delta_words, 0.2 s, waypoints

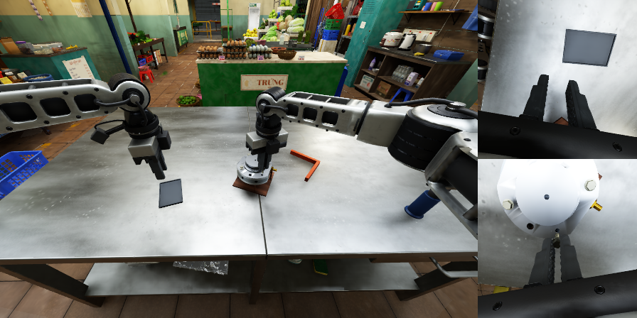R 79 372 412, 0 100 -1, 92 0 38, 9. L -210 323 335, 0 100 0, -18 0 98, 24. Base. Head 0 40. Camera 495, 0 64 77, 100 0 0

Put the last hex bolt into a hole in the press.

R down 4 away 1 tipaway 0 close 9 L right 0 tipaway 0 B500500500 E503500
